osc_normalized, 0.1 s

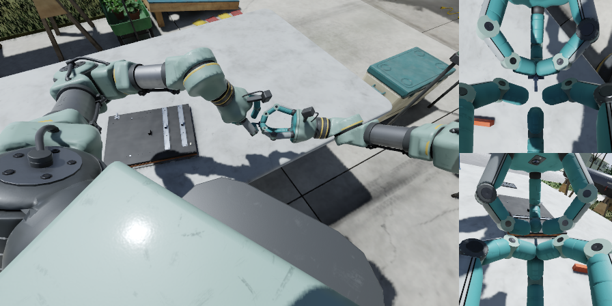R 455 146 916, -33 94 -10, 92 30 -23, 2, tips 0 -8 132, 7 5 132, -8 5 132. L 446 168 918, 41 -36 -84, -66 -75 0, 18, tips 0 17 130, 15 -8 130, -15 -8 130. Base. Head 30 59. Camera 85 36 1372, 45 26 -86, 50 -87 0

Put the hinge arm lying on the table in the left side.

[0.000, 0.000, 0.000, 0.000, 0.000, 0.000, 1.00, 0.000, 0.000, 0.000, 0.000, 0.000, 0.000, 0.000, 0.000, 0.000, 0.006, -0.009, -0.012, 0.000, 0.000, 0.000, 0.82, 0.000, 0.000, 0.000, -0.006, -0.002, 0.004, 0.007, -0.002, 0.004, 0.000, 0.000, 0.000, 0.000, 0.000]
